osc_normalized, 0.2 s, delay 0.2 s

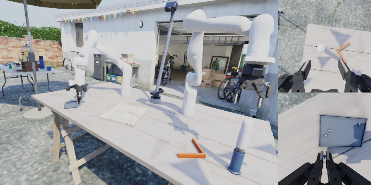R 561 -378 53, 3 -12 -99, -45 -89 9, 6. L 460 672 297, 34 5 -94, 14 -99 0, 71. Camera 1170 656 466, -78 -57 -27, -60 80 6

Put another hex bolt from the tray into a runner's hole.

[-0.097, 0.127, 0.008, -0.031, -0.079, -0.070, 1.00, -0.001, 0.001, 0.000, 0.000, 0.000, 0.000, -0.65]
